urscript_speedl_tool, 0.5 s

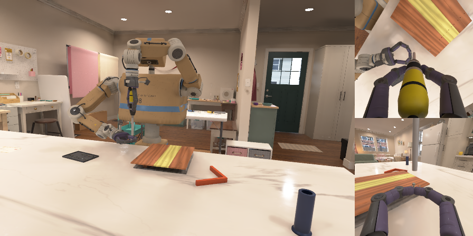R -215 288 1016, 66 3 -75, -75 0 -66, 0, tips 0 -7 129, 0 6 130. L -211 119 1007, 0 100 0, 51 0 -86, 24, tips 0 21 145, 0 -20 146. Base. Camera 378, 1 16 99, 100 -4 0

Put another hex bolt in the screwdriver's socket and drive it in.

speedl(in_tool([0.018, -0.014, 0.012, -0.30, 0.02, 0.02]), a=5) # right
rq_move(255) # right
set_thumb([0.000, 0.000, 0.000]) # right
set_index([0.000, 0.000, 0.000]) # right
speedl(in_tool([0.001, 0.000, 0.000, 0.00, 0.00, 0.00]), a=5) # left
rq_move(236) # left
set_thumb([0.000, 0.000, 0.000]) # left
set_index([0.000, 0.000, 0.000]) # left
set_base([0.000, 0.000, 0.000])
